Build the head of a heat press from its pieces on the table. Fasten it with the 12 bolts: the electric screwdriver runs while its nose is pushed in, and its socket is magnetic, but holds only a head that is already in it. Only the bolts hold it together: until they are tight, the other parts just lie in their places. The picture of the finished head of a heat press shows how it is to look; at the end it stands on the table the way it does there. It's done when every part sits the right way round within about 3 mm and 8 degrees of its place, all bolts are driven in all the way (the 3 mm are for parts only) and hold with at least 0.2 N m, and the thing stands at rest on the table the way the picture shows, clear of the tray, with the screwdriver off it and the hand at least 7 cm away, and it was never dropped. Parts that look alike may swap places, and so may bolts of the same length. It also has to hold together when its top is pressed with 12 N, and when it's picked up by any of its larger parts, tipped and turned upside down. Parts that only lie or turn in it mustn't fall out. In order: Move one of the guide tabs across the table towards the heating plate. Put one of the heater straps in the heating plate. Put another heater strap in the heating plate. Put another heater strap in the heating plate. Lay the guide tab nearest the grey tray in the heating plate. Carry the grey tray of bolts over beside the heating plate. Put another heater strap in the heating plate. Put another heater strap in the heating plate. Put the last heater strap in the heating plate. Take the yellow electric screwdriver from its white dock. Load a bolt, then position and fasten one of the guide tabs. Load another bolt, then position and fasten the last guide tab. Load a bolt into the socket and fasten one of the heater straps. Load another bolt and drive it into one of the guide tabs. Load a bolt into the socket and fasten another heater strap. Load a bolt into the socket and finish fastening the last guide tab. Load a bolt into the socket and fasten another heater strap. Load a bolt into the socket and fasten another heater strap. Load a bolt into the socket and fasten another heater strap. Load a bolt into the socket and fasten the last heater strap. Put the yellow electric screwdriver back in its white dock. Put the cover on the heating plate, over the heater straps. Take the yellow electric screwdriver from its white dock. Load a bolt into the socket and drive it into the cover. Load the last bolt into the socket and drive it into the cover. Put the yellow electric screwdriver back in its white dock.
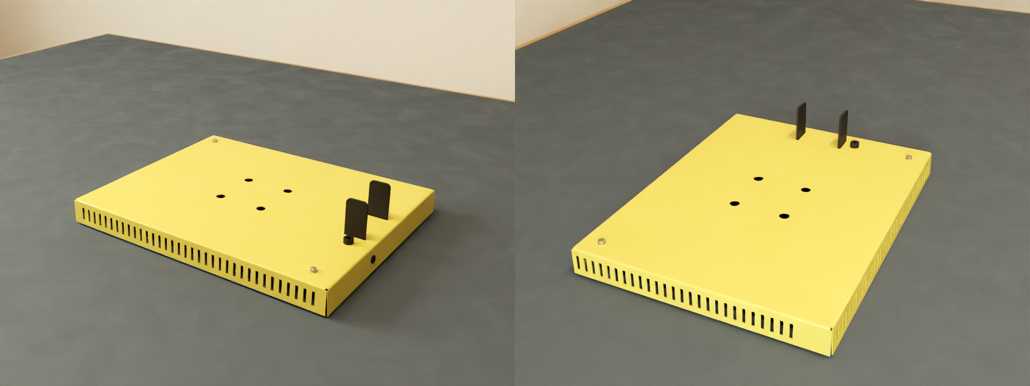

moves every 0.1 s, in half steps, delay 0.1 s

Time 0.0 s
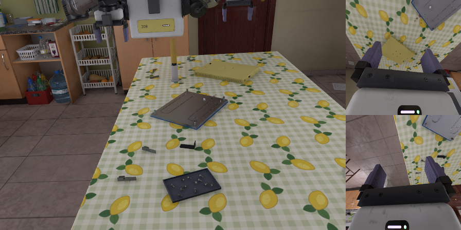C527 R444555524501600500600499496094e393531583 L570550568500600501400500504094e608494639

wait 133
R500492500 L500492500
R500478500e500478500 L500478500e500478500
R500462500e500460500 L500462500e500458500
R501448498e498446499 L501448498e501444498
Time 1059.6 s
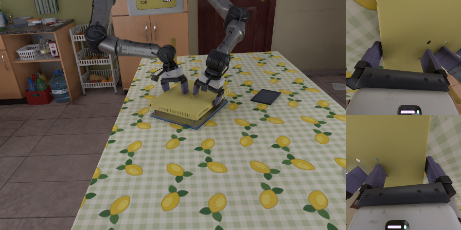C527 R500624548517598488419521555094e415562571 L532623528476596517421471553094e573554592

R521492489 L469504512
R519492488 L468504514
hold
hold
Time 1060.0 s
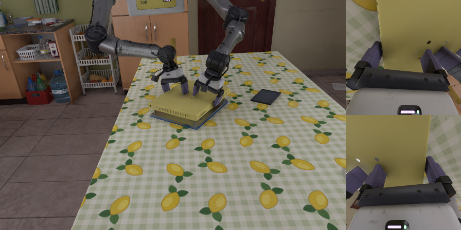C527 R500624548517598488419521555094e415563571 L532623528476596517421471553094e573554592

R523490486 L472504511
L473504510
R523490486
hold
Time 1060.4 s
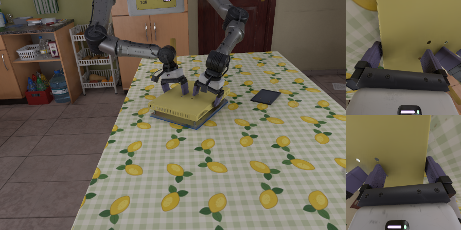C527 R500625548517598488419520555094e415563571 L532624528477596517421471553094e573555592

R522492487 L471504513
R521492489
R521492489 L469504512
hold
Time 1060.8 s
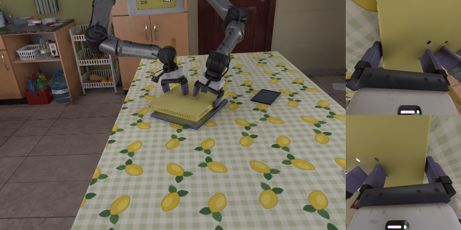C527 R500625548517598488419520555094e415563572 L533624528476596517421471554094e572555592

hold
hold
hold
L471502513
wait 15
R520490486
R520494486 L471506513
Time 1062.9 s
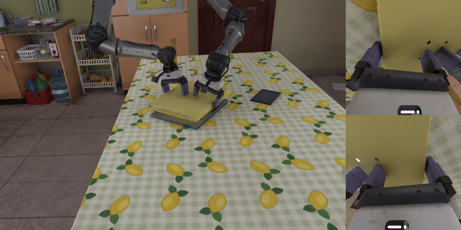C527 R500625548517598488419520555094e415563572 L532624528476596517421471554094e572555592

R522500487 L471512513
R522506487 L471518513
R522510487 L471524513
R522512487 L471526513
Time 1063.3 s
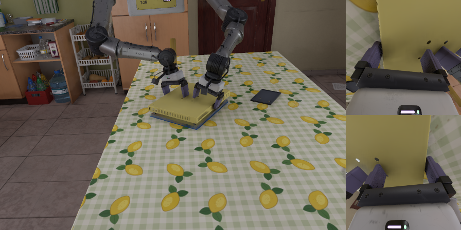C527 R500628548517598488419521555094e415564572 L533627528476596517421471554094e571556592

R522512487 L471526513
R522510487 L472524511
R520504486 L472520511
R520500486 L472516511
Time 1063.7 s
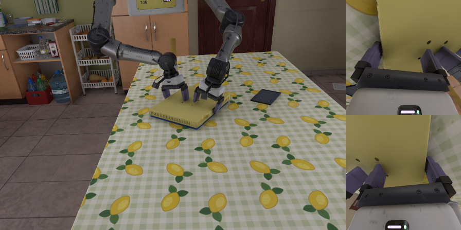C527 R500633548517598488419521555094e416566574 L533632528476596517421471554094e569558592

R521498485 L472512511
hold
R520492486 L471504513
hold
L471504513
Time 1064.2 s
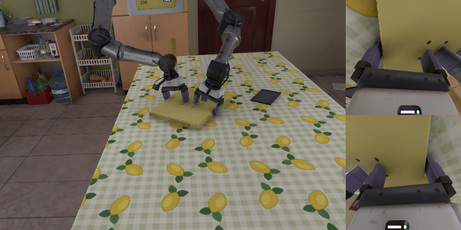C527 R500634548517598488419520555094e417567574 L533633528476596517421471553094e567559592

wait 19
R518490490 L475504511
R514490492 L480504506
R510488495 L485502502
R504490498 L491502499
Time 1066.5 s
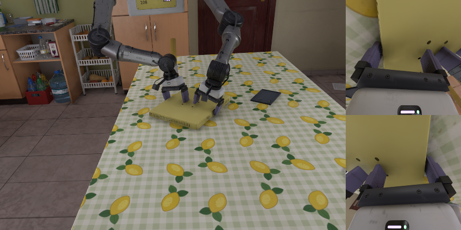C527 R501634548517598488419521555094e417567574 L533633528476596517421470553094e567559592

R499490502 L498502496
R492492505 L504502493
L509502494
R496500502
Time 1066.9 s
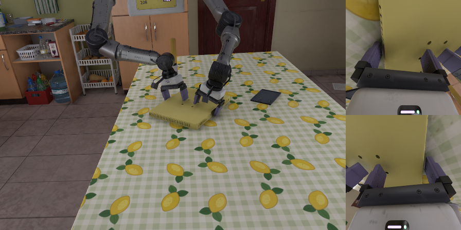C527 R500632549520597486420525554094e414567574 L533633527473595519422467553094e565559591

hold
hold
hold
hold
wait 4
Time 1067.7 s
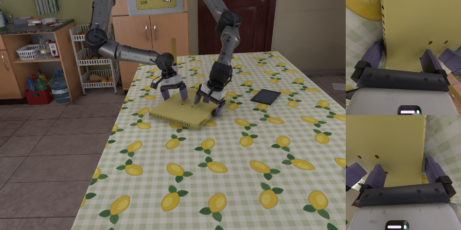C527 R499633549521597486420525554094e413567575 L533633526473594519422467553094e564559591

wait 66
L500498500
R497494501 L500492500
R497484501 L500482500e515486498
R497466501 L501466498
R496450500 L505452496
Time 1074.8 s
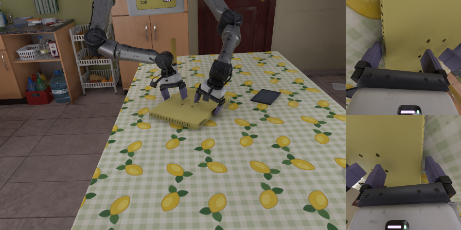C527 R499630549521597486420525554094e413566574 L533631527473594519422467553094e566558591

R496440500 L508442495
R496438502 L505440496
R498450503 L503448499
R497464505502500501460 L505462503498502499500
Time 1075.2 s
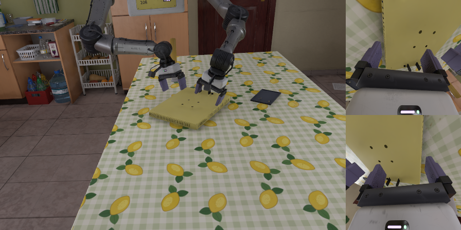C527 R498618550521597486420525554094e410562571 L534619526473594519422467553094e572553591

R493472512502500501460 L512478514497506498500
R489468519502500504460 L521484527493512496500
R483456527505500508500 L532480543490518494500
R478442536506498509463e486468485 L543474556485524491500
